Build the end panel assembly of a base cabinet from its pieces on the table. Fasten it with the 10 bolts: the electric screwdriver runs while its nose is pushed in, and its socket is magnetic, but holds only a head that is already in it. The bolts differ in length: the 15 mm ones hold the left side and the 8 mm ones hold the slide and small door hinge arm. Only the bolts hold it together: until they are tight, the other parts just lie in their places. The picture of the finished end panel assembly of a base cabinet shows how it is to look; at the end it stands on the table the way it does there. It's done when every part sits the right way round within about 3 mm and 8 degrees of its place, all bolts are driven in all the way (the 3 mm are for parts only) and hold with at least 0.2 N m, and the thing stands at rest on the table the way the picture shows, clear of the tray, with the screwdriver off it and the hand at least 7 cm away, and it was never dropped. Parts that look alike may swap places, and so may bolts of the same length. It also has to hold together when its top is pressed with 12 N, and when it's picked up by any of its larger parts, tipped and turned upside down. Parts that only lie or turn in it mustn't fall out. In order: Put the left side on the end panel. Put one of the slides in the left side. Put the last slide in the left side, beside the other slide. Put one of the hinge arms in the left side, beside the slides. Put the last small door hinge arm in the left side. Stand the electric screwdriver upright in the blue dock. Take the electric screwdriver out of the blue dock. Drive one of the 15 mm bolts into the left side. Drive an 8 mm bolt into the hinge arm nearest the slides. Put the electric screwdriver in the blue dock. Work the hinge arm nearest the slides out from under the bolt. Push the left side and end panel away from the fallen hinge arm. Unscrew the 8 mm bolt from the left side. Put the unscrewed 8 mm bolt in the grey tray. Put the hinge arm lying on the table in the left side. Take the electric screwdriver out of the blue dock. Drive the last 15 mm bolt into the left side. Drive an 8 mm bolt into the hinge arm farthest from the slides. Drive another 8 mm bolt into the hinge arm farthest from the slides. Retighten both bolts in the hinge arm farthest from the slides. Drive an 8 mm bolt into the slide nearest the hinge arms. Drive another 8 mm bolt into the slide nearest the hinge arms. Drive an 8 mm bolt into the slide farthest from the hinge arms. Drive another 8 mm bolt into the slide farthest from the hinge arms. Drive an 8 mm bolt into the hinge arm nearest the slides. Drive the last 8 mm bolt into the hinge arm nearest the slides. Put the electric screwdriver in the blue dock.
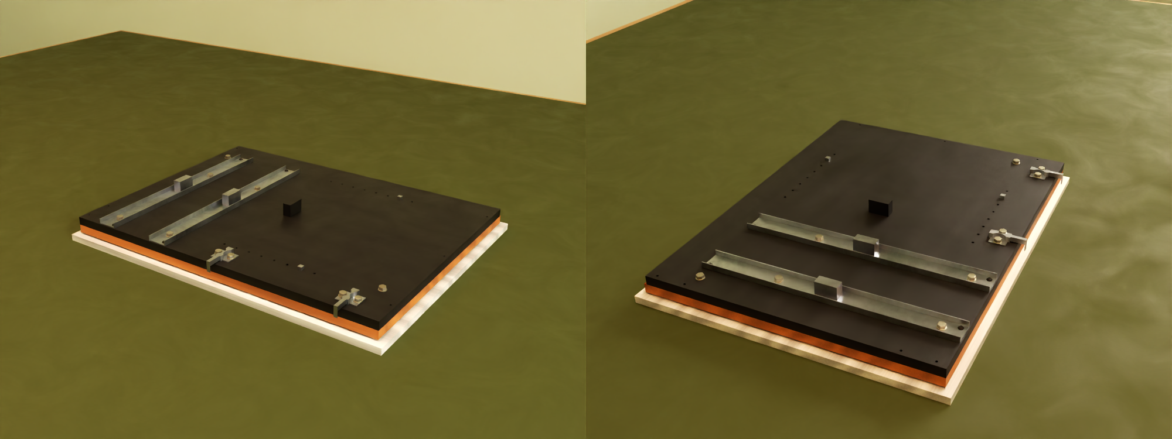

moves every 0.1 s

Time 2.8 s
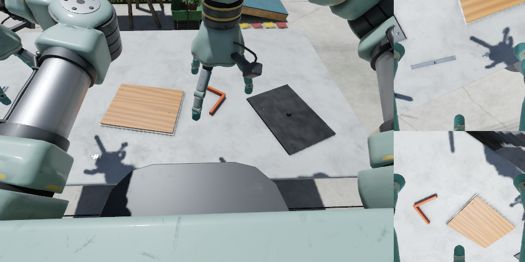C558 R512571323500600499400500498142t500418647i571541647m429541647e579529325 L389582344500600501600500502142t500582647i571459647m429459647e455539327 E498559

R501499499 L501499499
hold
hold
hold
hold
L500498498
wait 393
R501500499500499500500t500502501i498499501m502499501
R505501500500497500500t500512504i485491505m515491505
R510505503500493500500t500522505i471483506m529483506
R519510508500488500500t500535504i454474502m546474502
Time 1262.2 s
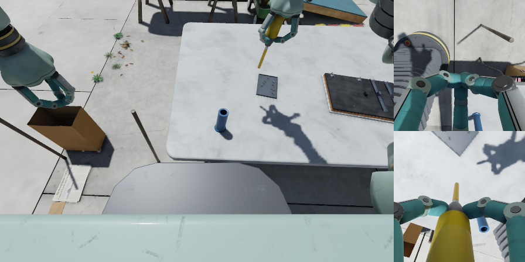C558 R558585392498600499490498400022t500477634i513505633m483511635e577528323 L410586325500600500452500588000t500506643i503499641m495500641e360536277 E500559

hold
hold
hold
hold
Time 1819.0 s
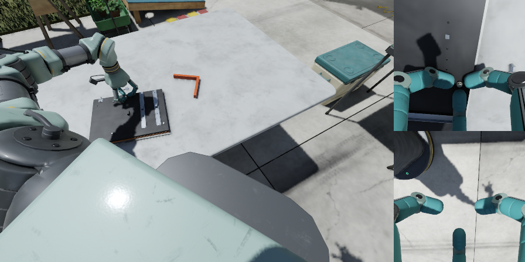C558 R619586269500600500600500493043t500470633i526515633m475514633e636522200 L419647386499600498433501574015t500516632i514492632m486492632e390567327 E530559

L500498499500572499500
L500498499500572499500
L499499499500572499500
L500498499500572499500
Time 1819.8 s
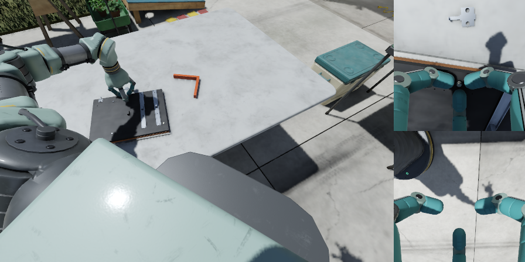C558 R619586269500600500600500493043t500470633i526515633m475514633e636522200 L419647387499600499562502578015t500516632i514492632m486492632e390565327 E530559

L500498499500572499500
L500499499500572499500
L500499499500572499500
L500499499500572499500
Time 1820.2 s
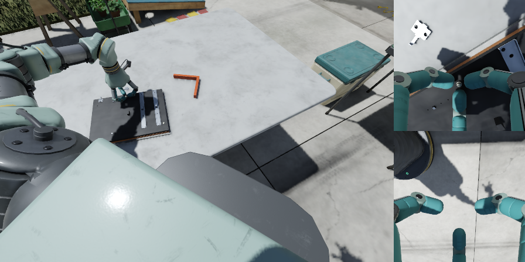C558 R619586269500600500600500493043t500470633i526515633m475514633e636522200 L419647387500600499599501515015t500516632i514492632m486492632e390564327 E530559

L500498499500572499500
L500498499500572499500
L500499499500572500500
L500499499500570500500
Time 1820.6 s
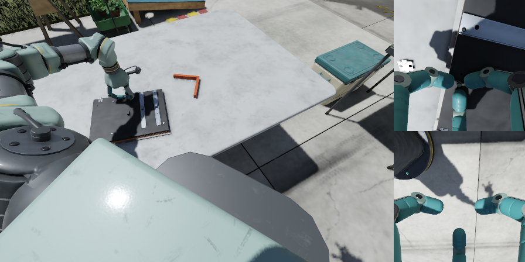C558 R619586269500600500600500493043t500470633i526515633m475514633e636522200 L419647387500600499577500436015t500516632i514492632m486492632e390564327 E530559

L500499499500563500500
L500499498500550500500
L500498499500535499500
hold
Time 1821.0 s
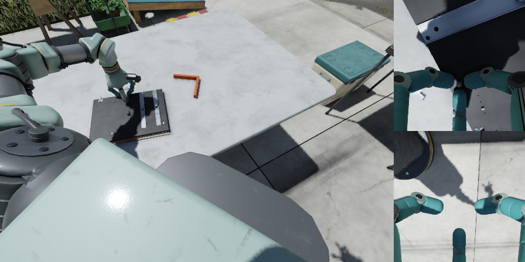C558 R619586269500600500600500493043t500470633i526515633m475514633e636522200 L419647387500600499538499408015t500516632i514492632m486492632e390563328 E530559

hold
hold
L500499499500501500500
hold
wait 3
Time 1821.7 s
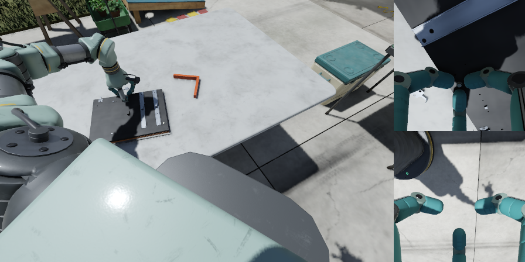C558 R619586269500600500600500493043t500470633i526515633m475514633e636522200 L419647387501600499530499405015t500516632i514492632m486492632e390563328 E530559

Lt500495500i496502500m504502500
hold
Li496502500m504502500
Lt500496500i496503500m504502500
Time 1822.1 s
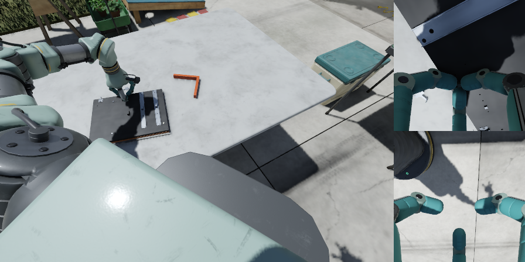C558 R619586269500600500600500493043t500470633i526515633m475514633e636522200 L419647387501600499530499405006t500511632i510494632m490494633e390563328 E530559

Lt500496500i496503500m504502500
Lt500496500i496503500m504502500
Lt500501500i499500500m501500500
Lt500499498i497501497m503502497
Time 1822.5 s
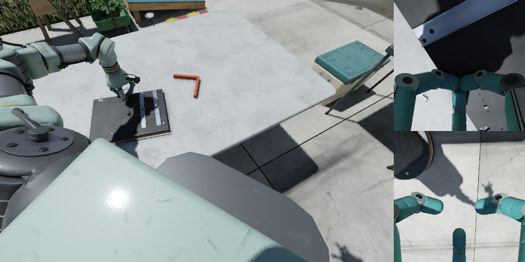C558 R619586269500600500600500493043t500470633i526515633m475514633e636522201 L419647387501600499530499405002t500508633i508496633m492495633e390563328 E530559

Lt500497498i495502496m504503496
Li496502496
Li496502498
hold
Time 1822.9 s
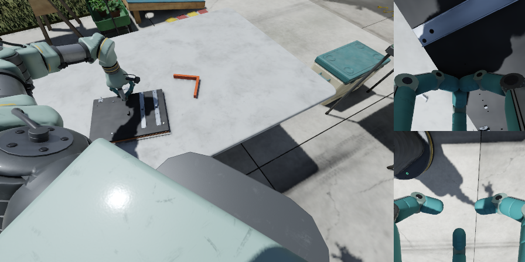C558 R619586269500600500600500493043t500470633i526515633m475514633e636522201 L419647387501600499530499405000t500508632i507495632m493496632e390563328 E530559

Li497503498
hold
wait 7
L500499499500499500500
L500499499500492500500
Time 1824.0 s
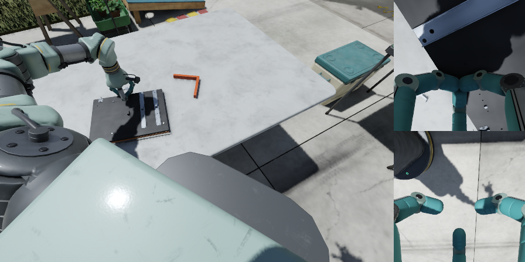C558 R619586269500600500600500493043t500470633i526515633m475514633e636522201 L419647387501600499531499405000t500508632i507496632m493496632e390563328 E530559

L500499499500483501500
L500500499500467501500
L500500499500452501500
L500500499500440500500
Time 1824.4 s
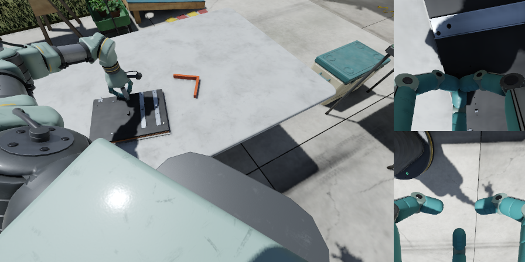C558 R619586269500600500600500493043t500470633i526515633m475514633e636522201 L419647387500600499561499421000t500508632i507496632m493496632e390563328 E530559

L500500499500433500500t500498498
L500500499500430501500
L499500499500429501500
L500500499500428501500
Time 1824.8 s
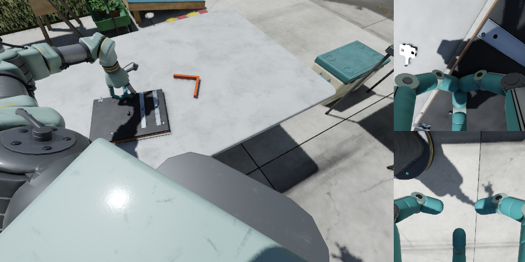C558 R619586269500600500600500493043t500470633i526515633m475514633e636522201 L419647387500600499598500480000t500508632i507496632m493496632e390564328 E530559

L500500498501428501500i498503498e501500501
L500499498501427501500
L500499498501427501500m503501498
L500499499500427501500
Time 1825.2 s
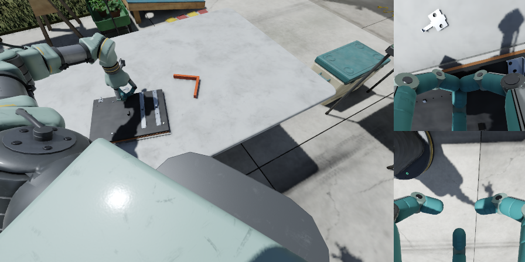C558 R619586269500600500600500493043t500470633i526515633m475514633e636522201 L419647387499600499585501553000t500508631i508497632m493496632e390564327 E530559

L500499499500428500500
L500499499500428500500
L500499499501428501500
L500500499500428501500
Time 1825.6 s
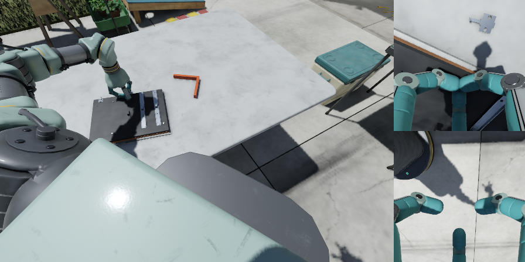C558 R619586269500600500600500493043t500470633i526515633m475514633e636522200 L419647387500600499526501596000t500508631i508497632m493496632e390565327 E530559

L500500499500428501500t500497499m503502499
L500500499500428501500
L500499499500428501500
L500500499500428501500i496502498
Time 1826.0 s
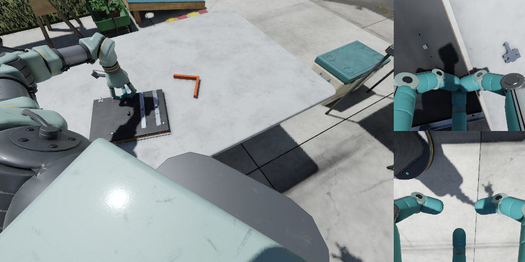C558 R619586269500600500600500493043t500470633i526515633m475514633e636522201 L419647387499600498462501592000t500508632i508497632m493496632e390566327 E530559

L499500499500428501500
L499500499501428501500
L499500499501428501500m502503498
L500500499500428501500
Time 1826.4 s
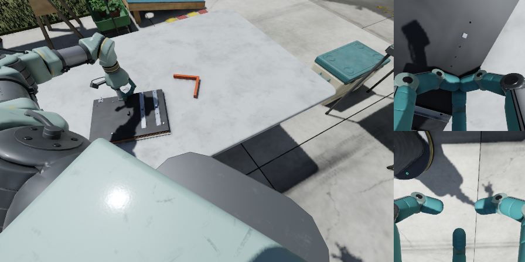C558 R619586269500600500600500493043t500470633i526515633m475514633e636522201 L419647387499600499409500542000t500508632i508497632m493496632e390567327 E530559

L500500498500428500500
L500500499500428500500t500497498
L500500498500428501500
L500500499500430501500i496501498
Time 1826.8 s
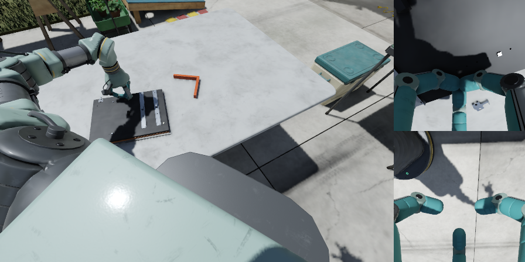C558 R619586269500600500600500493043t500470633i526515633m475514633e636522201 L419647387500600498405500469000t500508632i508497632m493496632e390568326 E530559

L500500499500434501500
L500500499500446501500
L500500499500460500500
L500500499500476500500
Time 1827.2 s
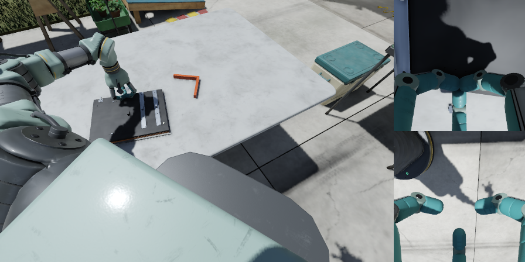C558 R619586269500600500600500493043t500470633i526515633m475514633e636522201 L419647387500600498443499418000t500508632i507496632m493496632e390570326 E530559

hold
hold
hold
hold
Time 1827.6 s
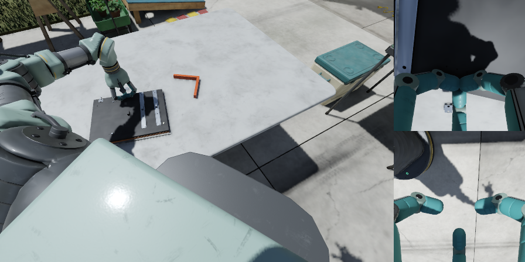C558 R619586269500600500600500493043t500470633i526515633m475514633e636522201 L419647387500600498449499414000t500508632i507496632m493496632e390570326 E530559

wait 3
Lt500498499i497501499m502502499
Lt500499500i499500500m501501500
Lt500501500i501500500m499500500
Lt500502500i502499500m498499500
